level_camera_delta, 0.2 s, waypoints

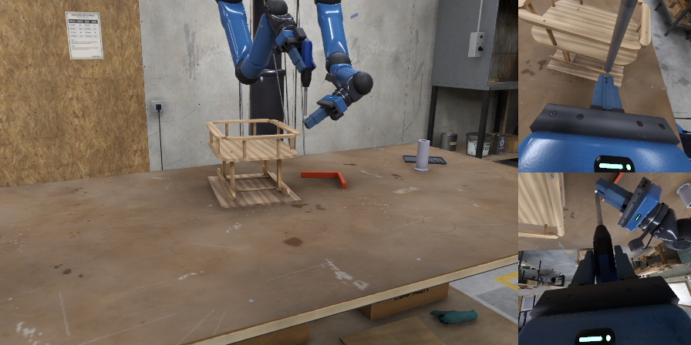R 146 45 1406, 41 79 -46, 74 -1 67, 36. L 159 222 1412, -79 55 -28, -33 0 94, 2. Base. Camera 406, 0 26 96, 100 0 0

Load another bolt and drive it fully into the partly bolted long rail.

R500499500500500500464 L500500500500500500499 B500500500
